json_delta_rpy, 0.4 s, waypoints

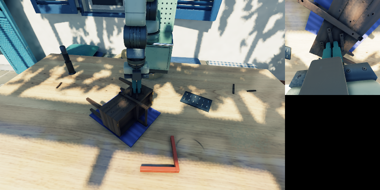R 363 -23 130, 0 0 -100, 20 -98 0, 8. Camera 816 61 502, -74 -9 -66, -14 99 1

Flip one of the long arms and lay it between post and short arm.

{"arm": {"position": {"x": -0.1, "y": -0.2, "z": -0.8}, "grip": 0.16}}
